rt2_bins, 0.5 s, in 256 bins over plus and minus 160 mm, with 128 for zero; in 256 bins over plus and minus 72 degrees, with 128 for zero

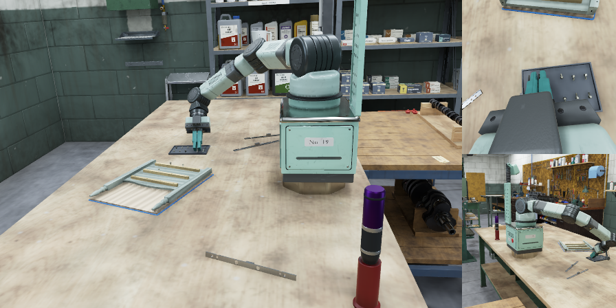R 423 -285 782, -6 72 -69, 100 8 0, 6. Camera 81 1213 1284, 13 -93 -33, -99 -12 -5

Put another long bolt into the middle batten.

0 130 150 164 109 127 123 245
